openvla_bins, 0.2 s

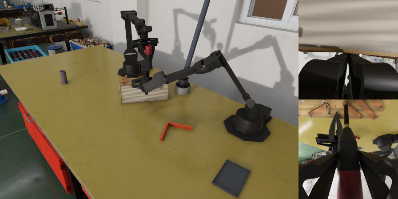R -3 -235 1192, 23 93 -27, 95 -16 27, 35. L -26 -105 1232, -8 -21 98, -100 5 -7, 0. Camera 664, 1 -86 -50

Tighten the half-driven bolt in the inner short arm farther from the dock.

128 128 128 128 128 128 98 128 128 128 128 128 128 0
